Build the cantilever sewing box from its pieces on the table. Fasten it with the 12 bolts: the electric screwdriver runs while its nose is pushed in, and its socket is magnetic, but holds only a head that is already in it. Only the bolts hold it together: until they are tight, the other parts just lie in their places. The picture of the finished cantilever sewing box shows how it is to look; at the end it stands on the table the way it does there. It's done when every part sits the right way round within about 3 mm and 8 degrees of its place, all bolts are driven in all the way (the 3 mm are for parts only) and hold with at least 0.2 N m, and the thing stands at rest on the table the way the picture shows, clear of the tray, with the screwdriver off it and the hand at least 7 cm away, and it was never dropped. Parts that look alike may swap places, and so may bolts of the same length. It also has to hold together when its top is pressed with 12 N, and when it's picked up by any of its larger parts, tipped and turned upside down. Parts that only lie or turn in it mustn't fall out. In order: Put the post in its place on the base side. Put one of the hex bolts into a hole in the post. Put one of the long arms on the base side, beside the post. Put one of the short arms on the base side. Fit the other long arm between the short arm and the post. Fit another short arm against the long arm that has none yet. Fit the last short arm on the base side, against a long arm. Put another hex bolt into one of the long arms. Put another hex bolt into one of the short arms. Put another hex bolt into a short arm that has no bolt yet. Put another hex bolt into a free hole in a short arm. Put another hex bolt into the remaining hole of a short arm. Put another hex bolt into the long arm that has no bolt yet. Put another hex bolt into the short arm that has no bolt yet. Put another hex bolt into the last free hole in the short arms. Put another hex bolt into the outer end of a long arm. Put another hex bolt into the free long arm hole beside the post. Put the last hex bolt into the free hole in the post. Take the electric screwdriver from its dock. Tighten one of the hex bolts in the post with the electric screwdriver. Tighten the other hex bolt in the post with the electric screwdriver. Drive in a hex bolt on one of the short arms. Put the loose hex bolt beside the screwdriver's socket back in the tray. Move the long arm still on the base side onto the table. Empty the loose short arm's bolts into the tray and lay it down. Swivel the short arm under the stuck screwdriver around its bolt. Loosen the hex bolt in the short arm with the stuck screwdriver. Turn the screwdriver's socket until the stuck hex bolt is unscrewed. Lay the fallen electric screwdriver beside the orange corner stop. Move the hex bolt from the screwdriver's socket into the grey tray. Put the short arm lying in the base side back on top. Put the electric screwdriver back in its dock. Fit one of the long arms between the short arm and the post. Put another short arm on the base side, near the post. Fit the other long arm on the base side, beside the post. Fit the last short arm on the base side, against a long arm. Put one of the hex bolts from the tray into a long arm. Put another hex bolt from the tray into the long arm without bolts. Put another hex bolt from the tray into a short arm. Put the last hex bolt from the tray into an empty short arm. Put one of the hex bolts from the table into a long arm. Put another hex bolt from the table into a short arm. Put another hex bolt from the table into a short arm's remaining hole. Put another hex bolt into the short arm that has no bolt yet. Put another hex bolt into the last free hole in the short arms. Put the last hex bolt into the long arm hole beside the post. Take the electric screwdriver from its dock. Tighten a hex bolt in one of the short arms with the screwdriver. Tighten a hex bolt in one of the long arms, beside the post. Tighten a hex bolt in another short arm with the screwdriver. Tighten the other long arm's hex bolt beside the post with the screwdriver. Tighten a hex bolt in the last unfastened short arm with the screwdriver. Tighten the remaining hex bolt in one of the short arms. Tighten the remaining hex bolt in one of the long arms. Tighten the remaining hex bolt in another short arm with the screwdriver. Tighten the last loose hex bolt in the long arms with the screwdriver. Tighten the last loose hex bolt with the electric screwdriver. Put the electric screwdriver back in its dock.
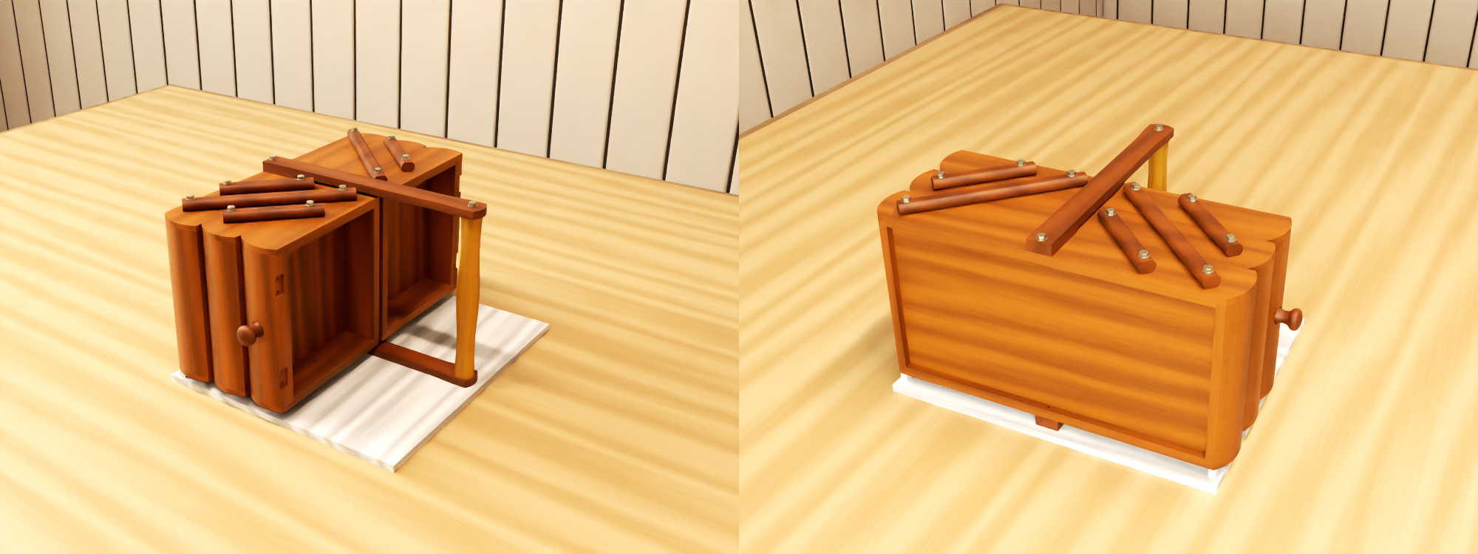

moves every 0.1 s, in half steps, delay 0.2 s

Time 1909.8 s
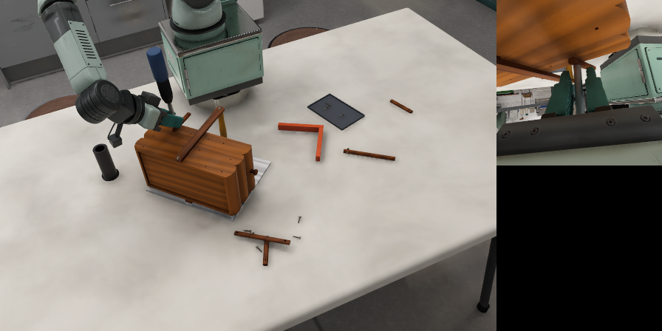C544 R440685484556568548434500576022e384597518

R500500500500536500500
R500500500500538500500
R500500500500538500500
R500500500500538500500
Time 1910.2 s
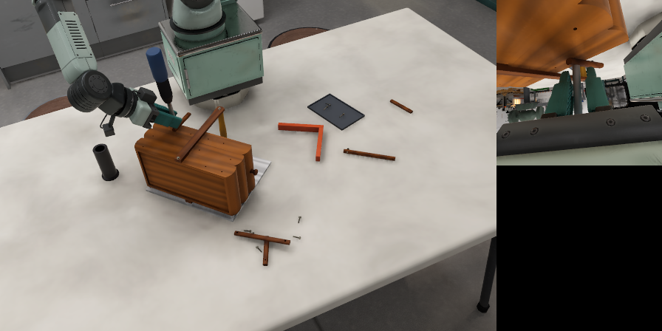C544 R440685484567568531458500591022e380594526

R499500499500538500500
R500500500500536500500
R500500500500536500500
R500498500500536500500
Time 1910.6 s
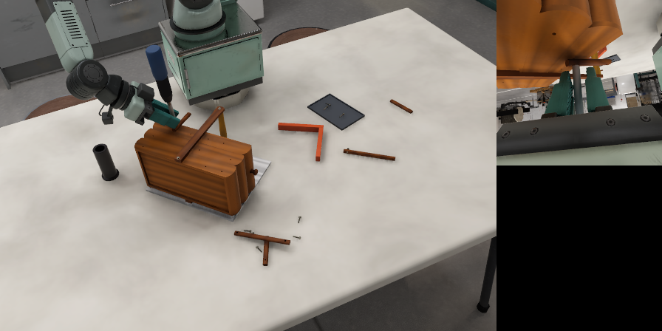C544 R440685484573568511485500599022e377591535

R500498500499538501500
R499500501499538501500
R499500501500536500500
R500500500500536500500
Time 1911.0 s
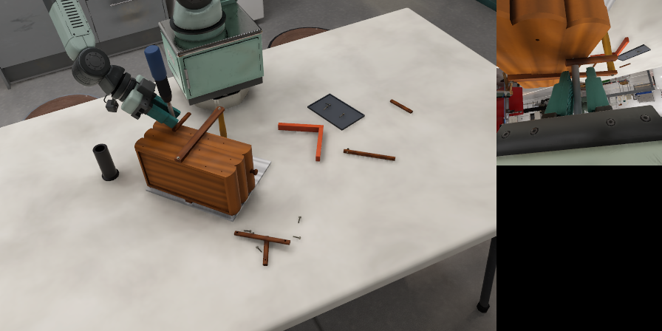C544 R440685484572568489514500599022e375588544

R500500500500536500500
R500500500500536500500
R500500500500536500500
R501500501499532499500
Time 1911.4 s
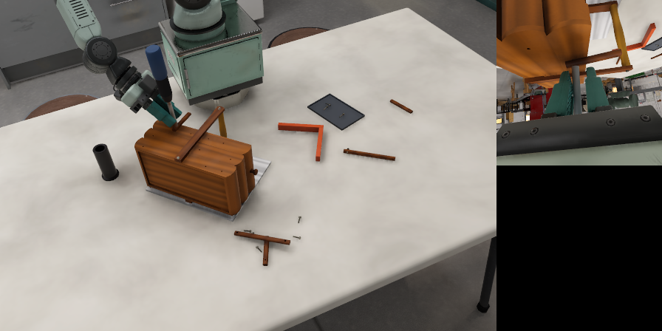C544 R440685484567568470541500591022e374587552

R500500503499520499500
hold
hold
hold
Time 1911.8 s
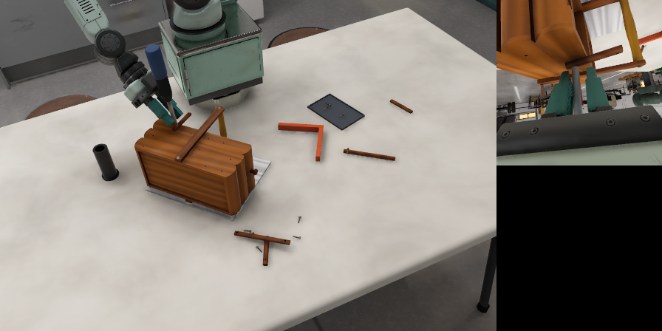C544 R440685484561568459555500583022e372588557

hold
hold
hold
hold
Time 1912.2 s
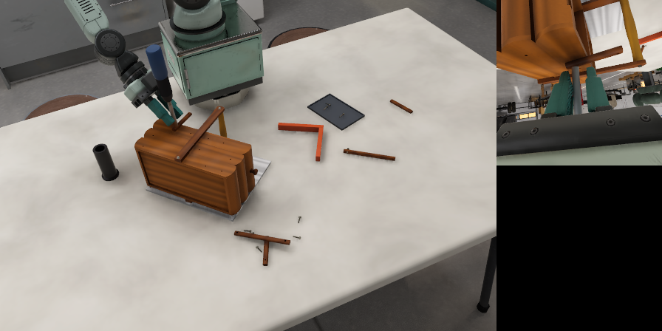C544 R440685484561568460555500584023e372588557

hold
hold
hold
hold
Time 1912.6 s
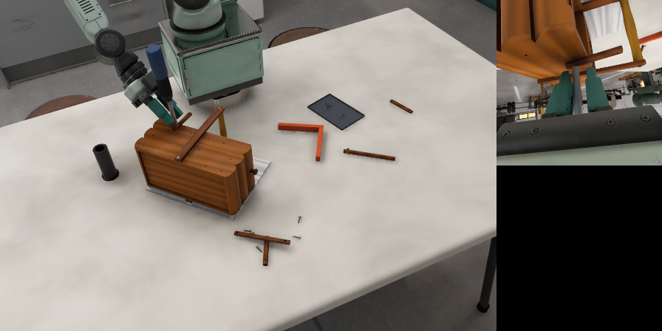C544 R440685484561568460555500584022e372588557

hold
hold
hold
hold
